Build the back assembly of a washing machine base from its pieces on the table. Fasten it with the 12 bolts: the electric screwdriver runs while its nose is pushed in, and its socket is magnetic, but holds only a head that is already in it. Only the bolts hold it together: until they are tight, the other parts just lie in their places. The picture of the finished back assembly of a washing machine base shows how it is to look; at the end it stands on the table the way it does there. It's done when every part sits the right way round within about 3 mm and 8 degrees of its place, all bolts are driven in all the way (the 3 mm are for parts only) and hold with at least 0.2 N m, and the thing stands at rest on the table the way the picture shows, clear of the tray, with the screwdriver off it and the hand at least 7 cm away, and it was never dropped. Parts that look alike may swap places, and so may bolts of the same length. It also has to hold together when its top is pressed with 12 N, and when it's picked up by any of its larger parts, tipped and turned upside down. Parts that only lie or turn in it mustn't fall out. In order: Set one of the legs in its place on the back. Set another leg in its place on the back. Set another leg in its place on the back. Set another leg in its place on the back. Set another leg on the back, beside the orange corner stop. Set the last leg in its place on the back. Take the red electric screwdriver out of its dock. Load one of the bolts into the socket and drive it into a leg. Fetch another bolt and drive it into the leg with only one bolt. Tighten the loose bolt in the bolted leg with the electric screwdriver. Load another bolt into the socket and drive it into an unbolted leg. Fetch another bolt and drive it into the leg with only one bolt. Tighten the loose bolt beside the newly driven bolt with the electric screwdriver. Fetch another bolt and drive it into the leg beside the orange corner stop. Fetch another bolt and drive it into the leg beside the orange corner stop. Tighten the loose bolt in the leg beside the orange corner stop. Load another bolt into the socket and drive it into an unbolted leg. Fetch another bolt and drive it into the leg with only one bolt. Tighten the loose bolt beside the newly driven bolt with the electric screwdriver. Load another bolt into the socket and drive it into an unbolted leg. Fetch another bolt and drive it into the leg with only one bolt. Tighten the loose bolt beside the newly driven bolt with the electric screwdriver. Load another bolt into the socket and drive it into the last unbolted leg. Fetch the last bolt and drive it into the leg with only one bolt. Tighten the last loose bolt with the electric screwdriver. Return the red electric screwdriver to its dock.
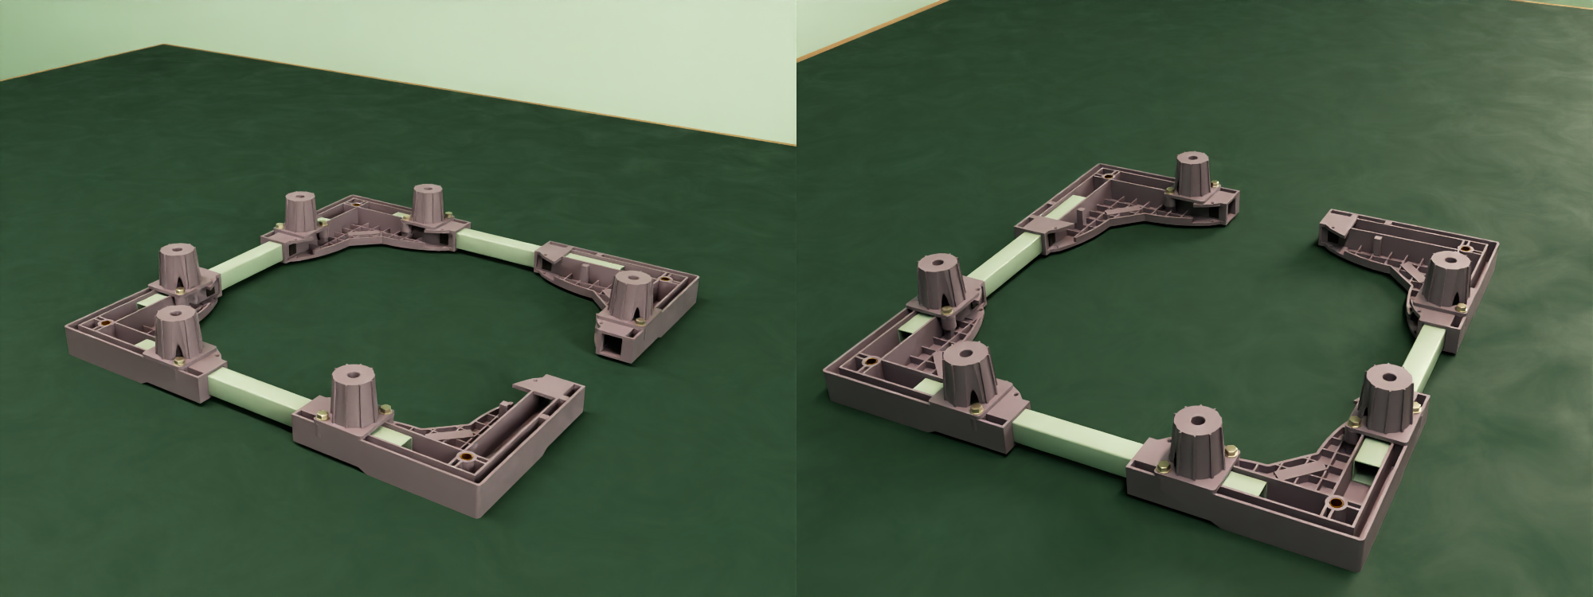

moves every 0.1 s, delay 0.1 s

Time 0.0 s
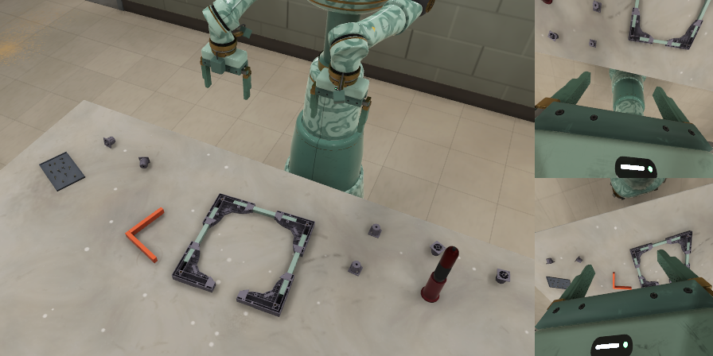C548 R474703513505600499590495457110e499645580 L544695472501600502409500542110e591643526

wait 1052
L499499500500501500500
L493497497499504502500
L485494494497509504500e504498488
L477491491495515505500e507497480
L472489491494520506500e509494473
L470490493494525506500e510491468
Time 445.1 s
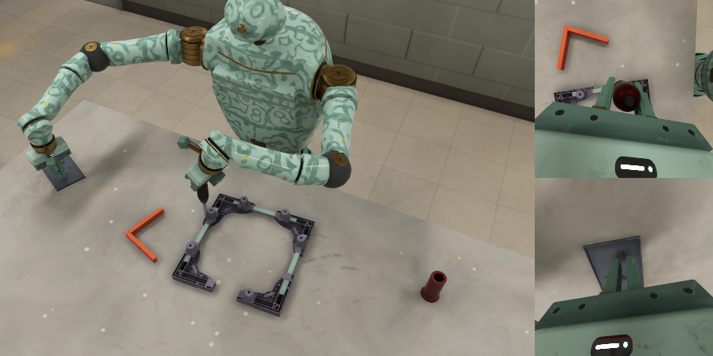C548 R335783506497600496427495432010e366713569 L455746465468591527564500577031e542718453

L499499500
hold
L501499499
hold
hold
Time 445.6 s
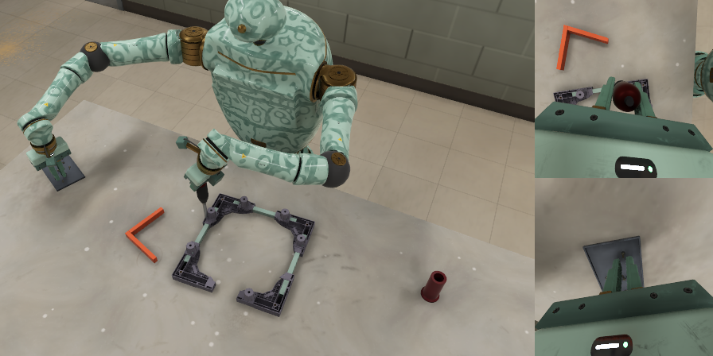C548 R335783506497600496427495432010e366713569 L455746465469591527564499577031e541717453

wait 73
R500501500 L501501500
R501503500 L501502500
R501505500 L500503500
R500506500 L500503500
R500506500 L500503501
R501504500
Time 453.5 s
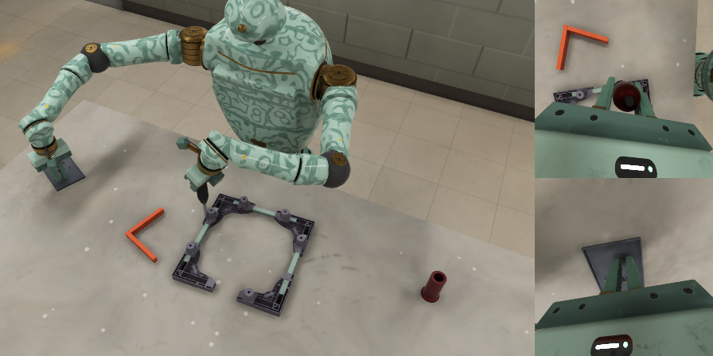C548 R335785506497600496427495432010e367714569 L455747465469591527564499577031e541718453

R501502500
hold
hold
R500500500500500500490
hold
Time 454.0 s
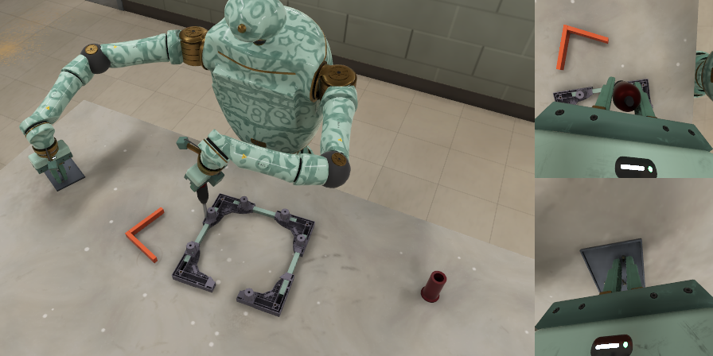C548 R336786505497600496427495432010e367715569 L455747465469591527564500577031e541718453

hold
hold
L501502500
hold
hold
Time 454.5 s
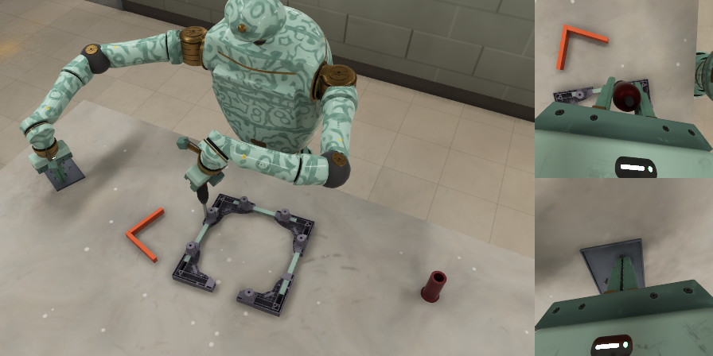C548 R335786505497600496427495432002e367715569 L455747465468591527564500577031e542718453

L500503500
R500499500 L500501500
R500498500 L501498501
R500495500 L501497501
R501491501
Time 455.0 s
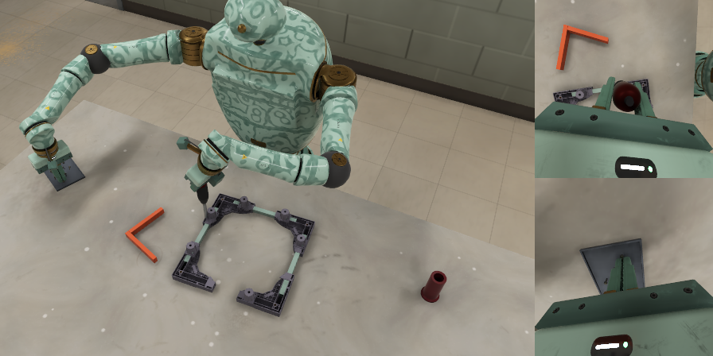C548 R335786505497600496427495432002e367714569 L455747465468591527564500577031e542718453

R501485501
R501480501
R500480501
R500484501
R500491501
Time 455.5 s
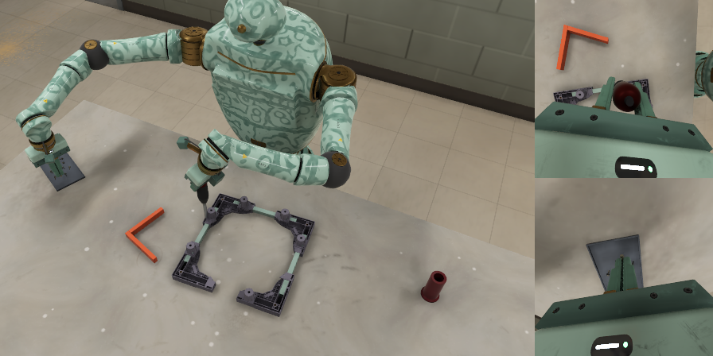C548 R335778506497600496427495432002e366711570 L455747465468591527564500577031e542718453

hold
R501499500
R501499500
hold
hold
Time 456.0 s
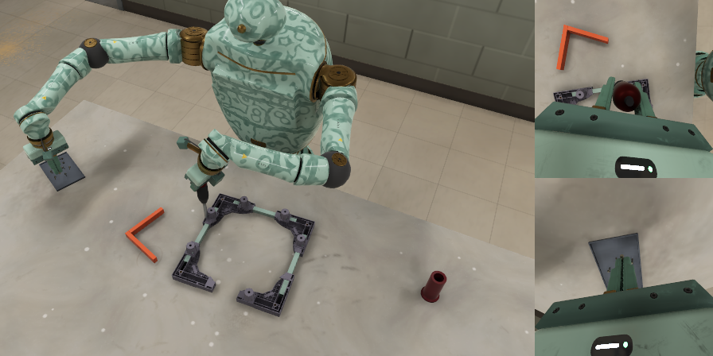C548 R335776505497600496427495432002e366710570 L455747465468591527564500577031e542718453

hold
hold
hold
hold
hold
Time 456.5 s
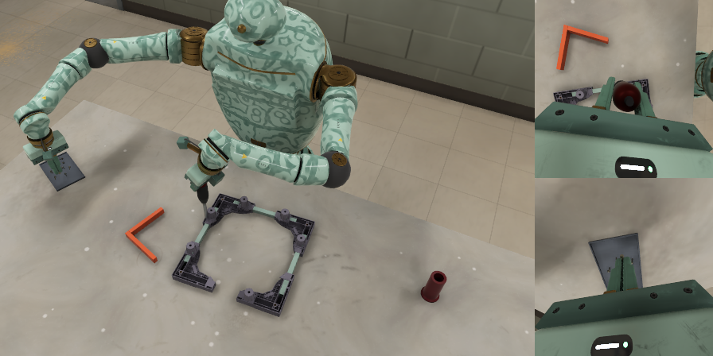C548 R335776506497600496427495432002e366710570 L455747465468591527564500577031e542718453

hold
hold
hold
hold
hold
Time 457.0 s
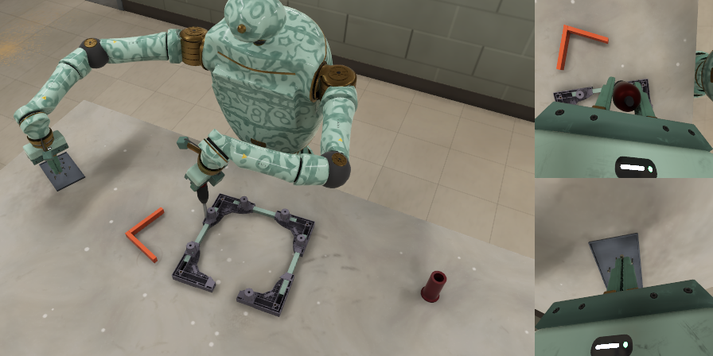C548 R335776506497600496427495432002e366710570 L455747465468591527564500577031e542718453

hold
hold
hold
hold
hold
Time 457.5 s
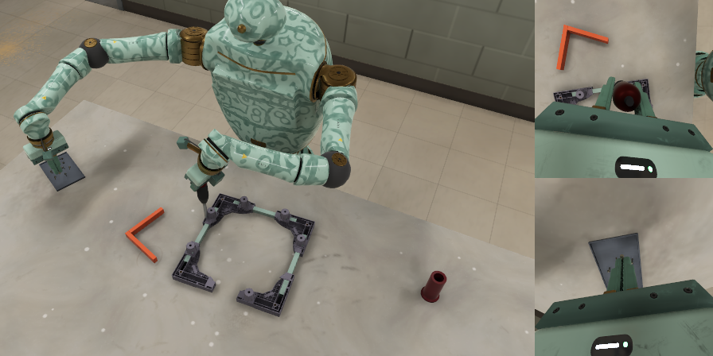C548 R335776506497600496427495432002e366710570 L455747465468591527564500577031e542718453

hold
hold
hold
hold
hold
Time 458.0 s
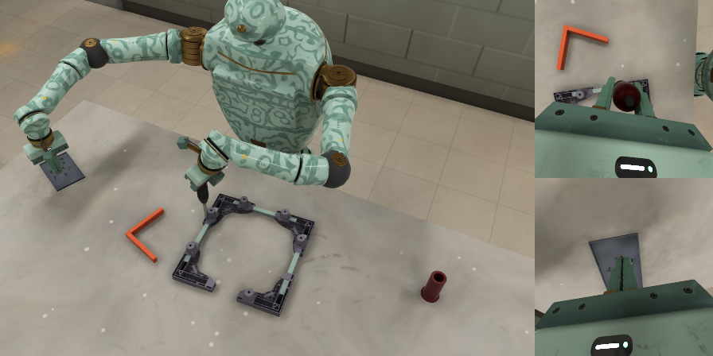C548 R335776506497600496427495432002e366710570 L455747465468591527564500577031e542718453

hold
hold
hold
hold
hold
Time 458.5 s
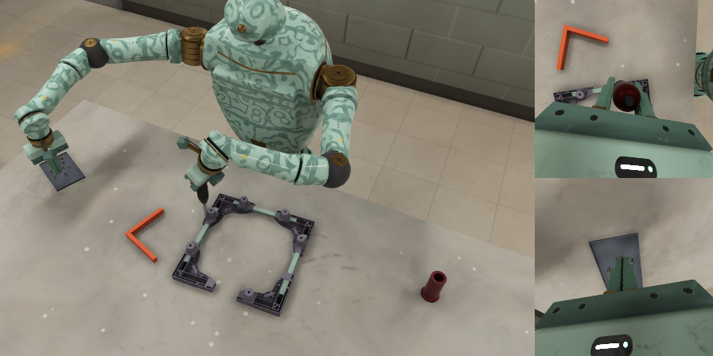C548 R335776506497600496427495432002e366710570 L455747465468591527564500577031e542718453

hold
hold
hold
hold
hold
